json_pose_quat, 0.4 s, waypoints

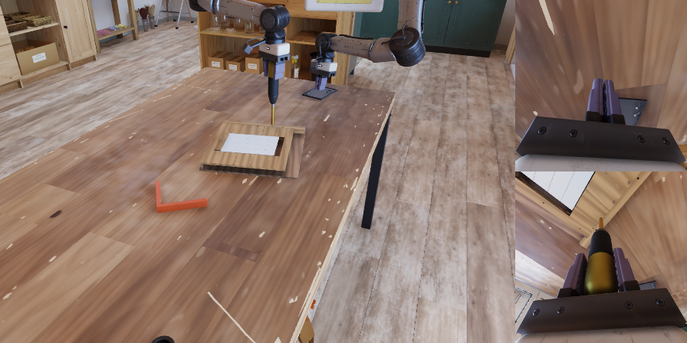R 471 -234 226, 1 0 -100, -69 -73 0, 36. L 169 -67 83, 13 -9 -99, -57 -82 0, 2. Base. Camera 1817 -128 650, -85 -10 -51, -12 99 0
{"right": {"position": [0.471, -0.234, 0.226], "rotation": [0.001, -0.929, 0.370, -0.003], "gripper": 0.036}, "left": {"position": [0.169, -0.067, 0.083], "rotation": [0.024, 0.951, -0.299, 0.075], "gripper": 0.002}, "base": [0.000, 0.000, 0.000]}

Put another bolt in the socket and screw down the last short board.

{"right": {"position": [0.470, -0.236, 0.228], "rotation": [0.003, -0.929, 0.370, -0.004], "gripper": 0.000}, "left": {"gripper": 0.004}}
